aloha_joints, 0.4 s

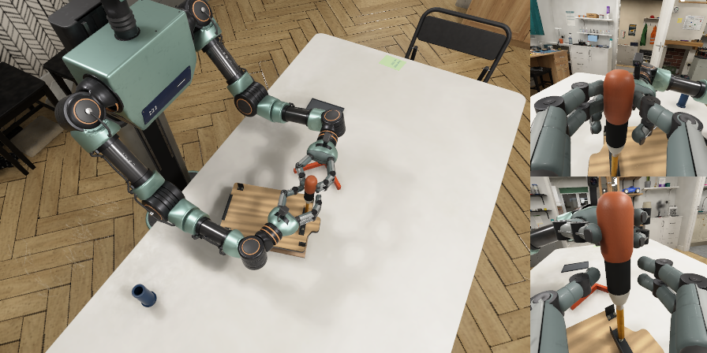R joints 33 4 65 91 -81 9, 634 -39 213, 19 98 -2, 98 -19 -2, 43, tips 0 -30 145, 12 30 146, -12 30 147. L joints 36 -4 68 83 -80 16, 635 -28 261, 16 -99 -1, -99 -16 3, 27, tips 0 22 145, 12 -22 146, -12 -22 146. Torso joints 671. Base. Camera 829 -524 1088, -32 46 -83, 86 51 -5
[0.625, -0.074, 1.188, 1.456, -1.391, 0.272, 0.22, 0.000, 0.022, 0.145, 0.012, -0.022, 0.146, -0.012, -0.022, 0.146, 0.575, 0.064, 1.127, 1.584, -1.405, 0.149, 0.34, 0.000, -0.030, 0.145, 0.012, 0.030, 0.146, -0.012, 0.030, 0.147, 0.671, 0.000, 0.000, 0.000]

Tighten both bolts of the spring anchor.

[0.622, -0.073, 1.183, 1.460, -1.391, 0.264, 0.10, 0.000, -0.011, 0.128, 0.012, 0.005, 0.134, -0.012, 0.003, 0.136, 0.569, 0.063, 1.126, 1.584, -1.405, 0.142, 0.34, 0.000, -0.030, 0.145, 0.012, 0.030, 0.146, -0.012, 0.030, 0.147, 0.671, 0.000, 0.000, 0.000]
